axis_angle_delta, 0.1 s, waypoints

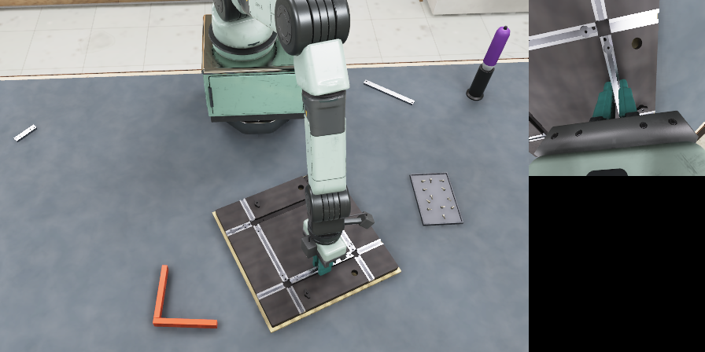R 503 120 37, 10 4 -99, 92 38 10, 13. Camera 1001 -31 1071, -58 3 -81, 5 100 0

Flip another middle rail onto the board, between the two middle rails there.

position: 0.0 0.1 0.1; rotation: 1.00 -0.05 0.00 0.5; gripper: 0.0
